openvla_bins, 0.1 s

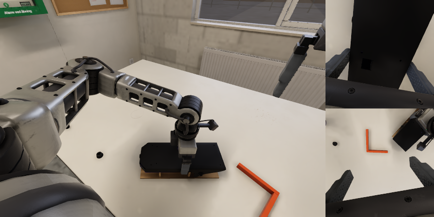R 254 -12 219, 0 77 64, -82 -37 44, 110. L 69 164 494, 0 77 64, 0 64 -77, 105. Base. Head 35 40. Camera 505, 0 -77 -64

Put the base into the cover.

128 128 128 128 128 128 255 128 128 128 128 128 128 209 128 128 128 128 128
